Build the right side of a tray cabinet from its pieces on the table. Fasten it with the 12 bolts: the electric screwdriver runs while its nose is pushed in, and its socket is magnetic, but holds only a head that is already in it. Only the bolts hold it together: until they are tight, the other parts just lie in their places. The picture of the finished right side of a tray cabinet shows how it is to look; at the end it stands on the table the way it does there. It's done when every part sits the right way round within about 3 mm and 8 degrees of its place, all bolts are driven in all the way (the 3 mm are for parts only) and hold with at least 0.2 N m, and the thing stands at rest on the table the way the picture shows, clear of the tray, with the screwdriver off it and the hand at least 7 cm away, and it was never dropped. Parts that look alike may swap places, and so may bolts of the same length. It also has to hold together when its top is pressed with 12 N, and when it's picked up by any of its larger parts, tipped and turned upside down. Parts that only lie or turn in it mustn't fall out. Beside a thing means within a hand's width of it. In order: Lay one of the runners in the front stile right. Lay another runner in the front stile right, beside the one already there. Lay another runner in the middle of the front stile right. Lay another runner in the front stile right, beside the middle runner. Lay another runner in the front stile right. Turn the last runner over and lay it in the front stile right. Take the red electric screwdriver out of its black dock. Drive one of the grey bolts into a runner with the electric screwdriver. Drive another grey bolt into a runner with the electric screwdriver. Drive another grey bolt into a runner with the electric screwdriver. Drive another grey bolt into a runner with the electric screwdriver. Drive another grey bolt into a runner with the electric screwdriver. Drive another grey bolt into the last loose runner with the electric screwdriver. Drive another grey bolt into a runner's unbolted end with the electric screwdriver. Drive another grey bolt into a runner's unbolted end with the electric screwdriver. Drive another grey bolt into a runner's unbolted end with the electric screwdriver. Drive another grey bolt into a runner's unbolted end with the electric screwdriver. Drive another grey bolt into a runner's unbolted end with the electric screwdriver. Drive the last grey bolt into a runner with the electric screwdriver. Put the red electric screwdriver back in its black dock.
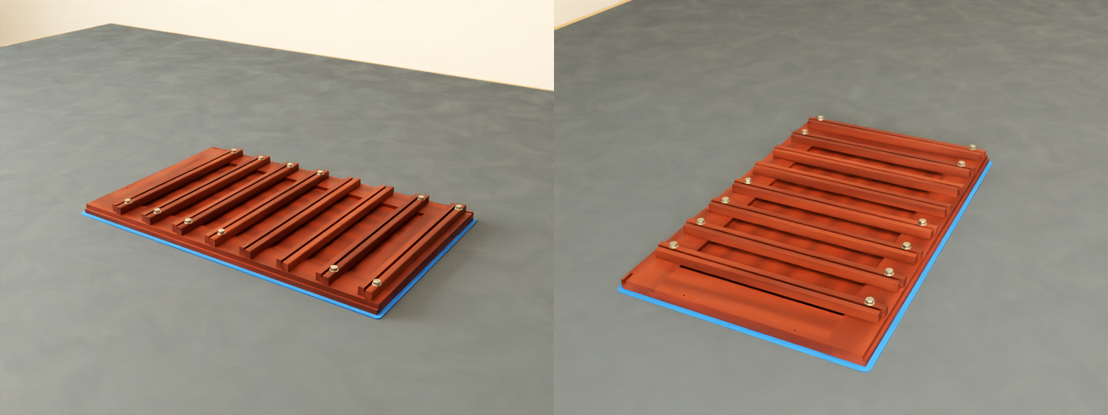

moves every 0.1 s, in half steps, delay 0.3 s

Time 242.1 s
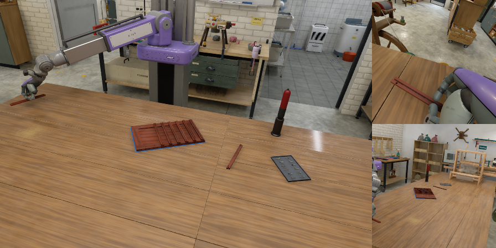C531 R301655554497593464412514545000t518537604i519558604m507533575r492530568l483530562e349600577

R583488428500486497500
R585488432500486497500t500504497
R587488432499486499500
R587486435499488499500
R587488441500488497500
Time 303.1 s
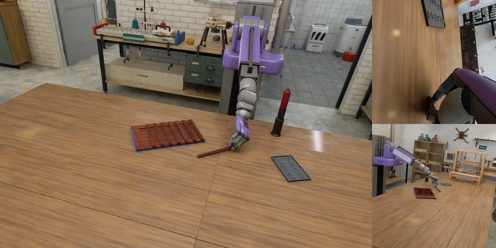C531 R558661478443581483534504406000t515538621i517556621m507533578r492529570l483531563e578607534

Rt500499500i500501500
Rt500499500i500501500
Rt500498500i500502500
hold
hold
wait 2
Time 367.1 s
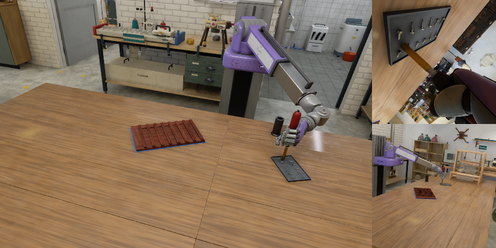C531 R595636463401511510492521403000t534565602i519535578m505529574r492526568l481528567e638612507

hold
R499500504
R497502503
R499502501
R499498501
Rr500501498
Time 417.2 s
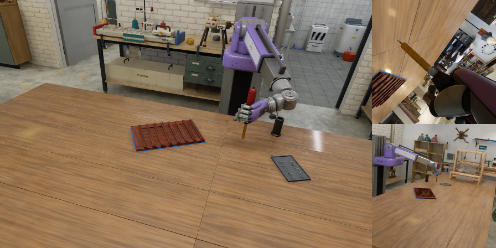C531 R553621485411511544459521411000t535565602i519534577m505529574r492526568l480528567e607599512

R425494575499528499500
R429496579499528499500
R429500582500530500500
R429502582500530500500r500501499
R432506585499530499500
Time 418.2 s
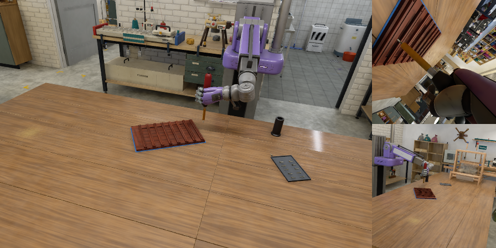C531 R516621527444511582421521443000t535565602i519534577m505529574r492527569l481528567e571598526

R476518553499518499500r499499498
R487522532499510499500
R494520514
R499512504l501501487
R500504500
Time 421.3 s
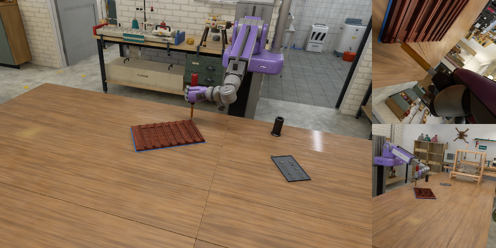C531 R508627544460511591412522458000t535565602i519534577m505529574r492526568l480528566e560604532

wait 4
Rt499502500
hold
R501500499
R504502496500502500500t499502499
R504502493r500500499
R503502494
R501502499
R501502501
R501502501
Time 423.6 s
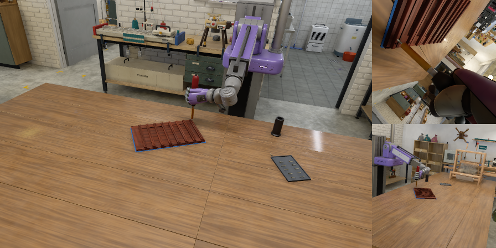C531 R510629542461510591411522459000t535566601i519534577m505529574r492526568l481528566e560605530

Rt499501500r499499499
Rl502501487
hold
Rr500500498
hold
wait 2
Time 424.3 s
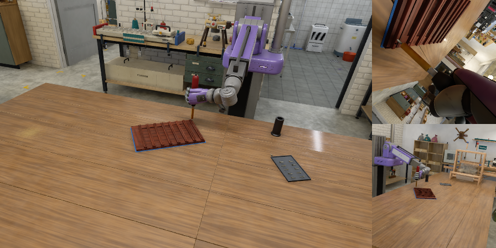C531 R510629542461510591411522459000t535565602i519534577m505529574r491526568l480528567e560605530

hold
Rt499502499
hold
hold
Rl502501487
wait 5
Rr500501499
hold
hold
hold
Rl501501487
Rr500500498
hold
R499496501l502501487
R499494501
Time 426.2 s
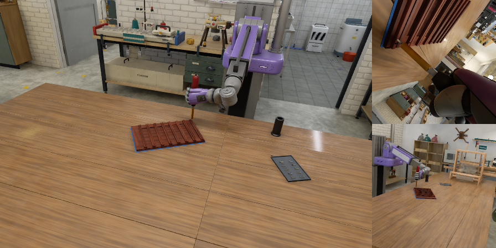C531 R510629542461510591411522459000t535565602i519534577m505529574r492526568l480528566e560605530

R499492504
R498492507r500499499
R497494508
R497496511
R498498510r500500498
R498498507
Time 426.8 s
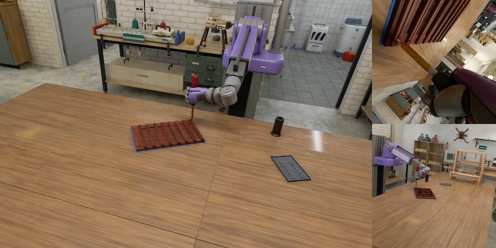C531 R509628543461510591411522459000t535565602i519534577m505529574r492526568l480528567e560605531

hold
hold
hold
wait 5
Rr499500499
hold
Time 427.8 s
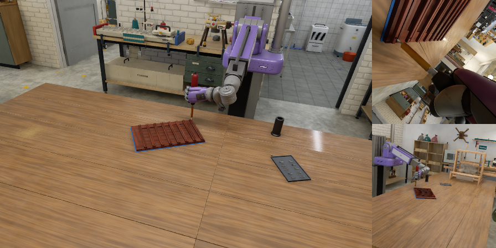C531 R509628544461510591411522459000t535565602i519534577m505529574r492526568l480528567e560605532

hold
R500500500
hold
R501502501
hold
Rl502501486
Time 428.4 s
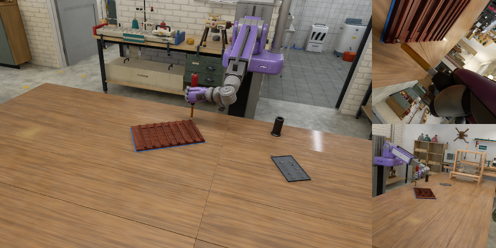C531 R509628544461510591411522459000t535565602i519534577m505529574r491526568l480528567e560605532

R499500501r500500498
hold
R500502500
hold
hold
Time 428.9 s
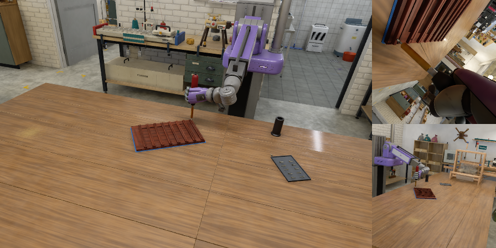C531 R509629544461510591411522459000t535565602i519534577m505529574r491526568l480528566e560605532

Rr500500499
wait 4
R500498503
Rt499502498
R500500503
hold
hold
R500500500
Rt499501500
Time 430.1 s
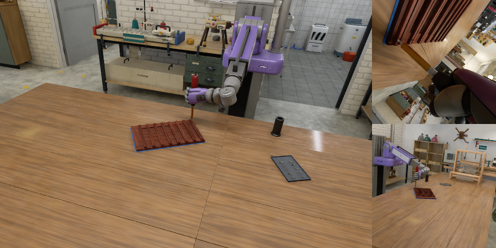C531 R509630544461510591411522459000t535566601i519534577m505529574r492526568l480528566e560606532

R499500501
hold
hold
R501500501
hold
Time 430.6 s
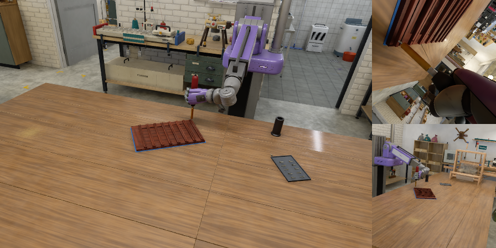C531 R509630544461510591411522459000t535565601i519534577m505529574r492526568l480528566e560606532

hold
R499498501
R499500501
Rt499501500
R500500503l502501487
hold
R499500501
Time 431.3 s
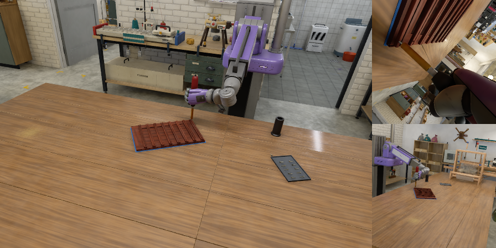C531 R509631544461510591411522459000t535565601i519534577m505529574r492526568l480528566e560607532

hold
hold
R500500503
hold
Rt499502499
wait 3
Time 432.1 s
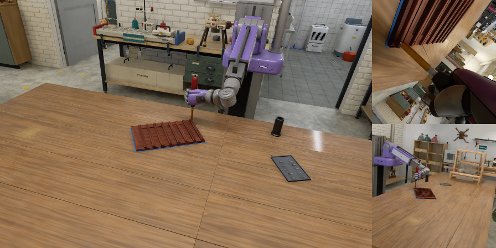C531 R509631544461511591411522459000t535566601i519534577m505529574r492526568l480528567e560607532

hold
hold
hold
hold
hold
Rl501501487
hold
hold
hold
Rl502501487
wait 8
Rt498502498
hold
hold
Rt499502499
Rl502501486
hold
hold
Rt499501500
Rr500499498
hold
hold
hold
R499500501
R499502501r500500499
R500504503
hold
hold
hold
Rt499502499l502501487
Rr500501498
hold
hold
R500502500r500500499
hold
hold
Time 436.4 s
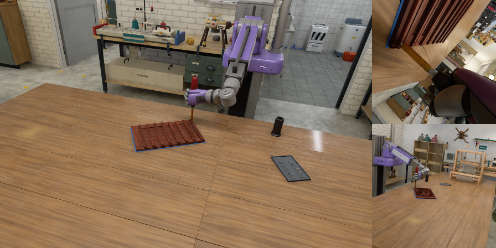C531 R509632544461511591411521459000t535565602i519534577m505529574r492526568l480528566e560607533

R499502501
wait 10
Rr500499498
hold
hold
hold
hold
Rr500500499
hold
hold
hold
hold
hold
hold
hold
Rr500501499
Rt500502499
hold
hold
Rr500500498
hold
hold
hold
Rt499501499
hold
hold
hold
Rr500499499
hold
hold
hold
Rt498502499
hold
hold
hold
Rr499500498
hold
hold
Rl502501487
Rr500501498
hold
hold
Rr501500499
hold
Rt499502500
hold
hold
Rt499502499
hold
Rt499502498
hold
hold
Rr500499498
hold
Rr499500498
hold
hold
Rr500500499
hold
hold
hold
hold
hold
hold
hold
hold
hold
Rr501500499
hold
hold
hold
Rr500500499
hold
hold
hold
Rt499501499r499500499
hold
hold
Rt499501500
hold
hold
hold
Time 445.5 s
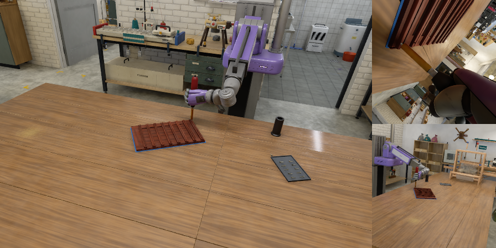C531 R509632544461511591411521459000t535565602i519534577m505529574r492526568l480528566e560607532

hold
Rr500500498
Rt499502499
Rr501500498
Rl503501486
hold
Rr500500499
hold
hold
Rl502501487
hold
R499504501
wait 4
R501504501
hold
Rr499500499
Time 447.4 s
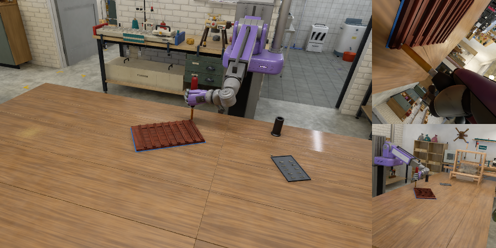C531 R509632544461512591411522459000t535565602i519534577m505529574r492526568l480528566e560607532

R499502501
Rt499502498
R499504501
hold
Rr500500499
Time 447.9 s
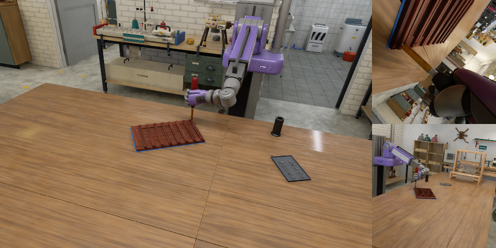C531 R509632545461512591411521459000t535565602i519534577m505529574r491526568l480528566e560607533

hold
Rt500502500
Rr501500499
Rl502501487
hold
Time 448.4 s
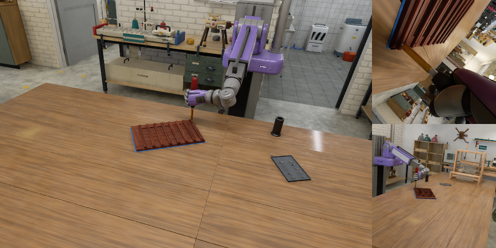C531 R509632545461512591411521459000t535566601i519534577m505529574r491526568l480528566e560608533

hold
Rt499501499r500500498
hold
hold
hold
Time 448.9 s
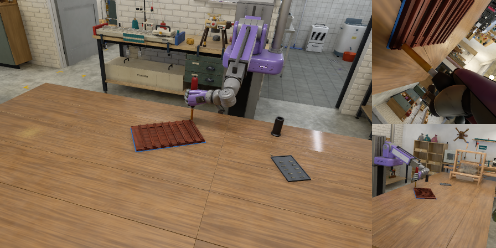C531 R509632545461512591411521459000t536566602i519534577m505529574r492526568l480528566e560608533

hold
hold
Rt498502499
Rr499500499
hold
hold
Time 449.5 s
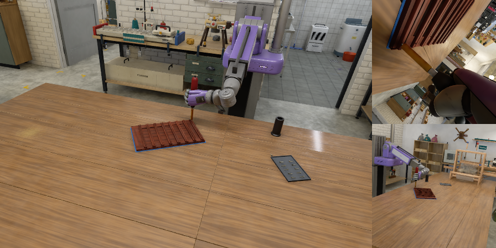C531 R509632545461512591411521459000t535565602i519534577m505529574r492526568l480528566e560608533

hold
hold
hold
hold
Rr501500498
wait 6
Rl503502487
hold
Rr499499499
hold
Rt499501499l502501487
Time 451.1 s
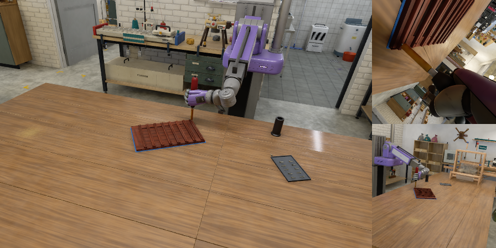C531 R509632544461512591411521459000t535565602i519534577m505529574r491526568l480528566e560608533

hold
Rl502501487
Rr500500499
hold
R499504501
hold
Rr501501498
hold
R501504501
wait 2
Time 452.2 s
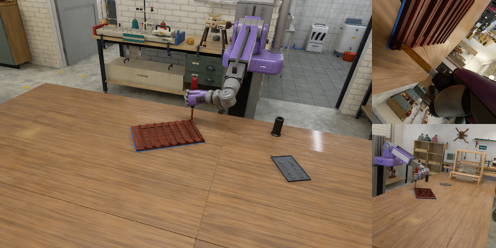C531 R509633544461512591411521459000t535565602i519534577m505529574r492526568l480528566e560608532

Rt499502500
R499504501r500500499
hold
Rr499500499
hold
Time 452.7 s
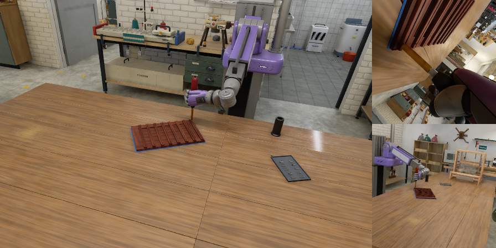C531 R509633545461512591411521459000t535565602i519534577m505529574r492526568l480528566e560608532

Rt499502498
hold
R499504501
hold
Rr500499498
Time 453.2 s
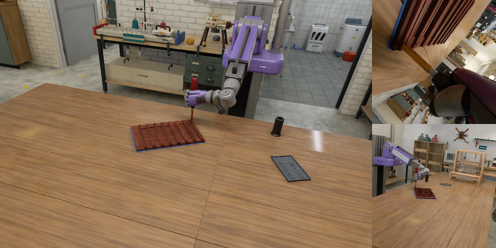C531 R509633545461512591411521459000t535565602i519534577m505529574r491526568l480528566e560608532

hold
R501504501
hold
hold
R499504501r501500499
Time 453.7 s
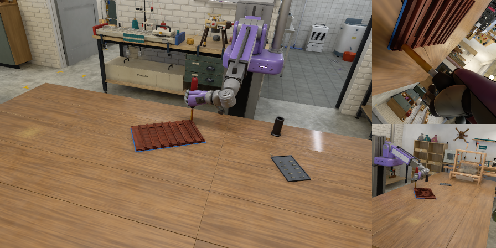C531 R509633545461512591411522459000t535566601i519534577m505529574r491526568l480528566e560608532

hold
hold
hold
hold
hold
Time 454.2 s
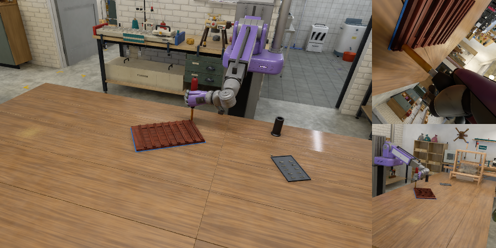C531 R509633545461512591411521459000t535566601i519534577m505529574r492526568l480528566e560608532

Rt499501500
Rr500500498l502501486
hold
Rr499500498
Rl502501486
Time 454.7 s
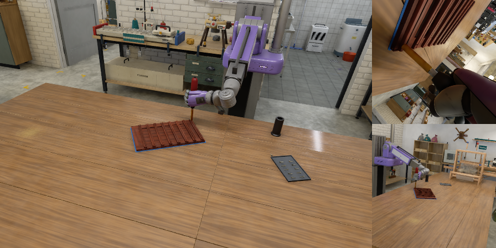C531 R509633545460512591411521459000t535565602i519534577m505529574r492526569l480528567e560608533

hold
hold
Rt499501499r500501497l502501485
hold
R500504503
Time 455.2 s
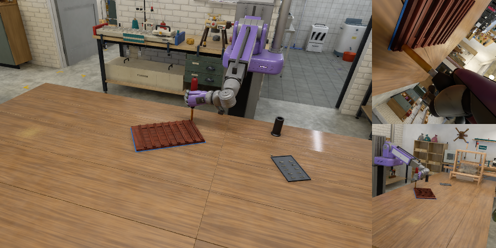C531 R509633544461512591411521459000t535565602i519534577m505529574r491526569l479528567e560608532

R500506503
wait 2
R499502501
Rl502501485
hold
Rl502500484
hold
Rr500500498
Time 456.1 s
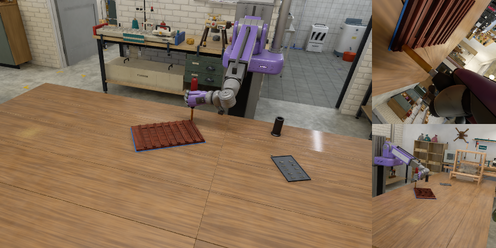C531 R509634545461512591411521459000t535565602i519534577m505529574r491526568l479528567e560609533

hold
R499500501
R497496500l503501484
R493498501501500496500
R489500503499500490500
R486504505497500486500
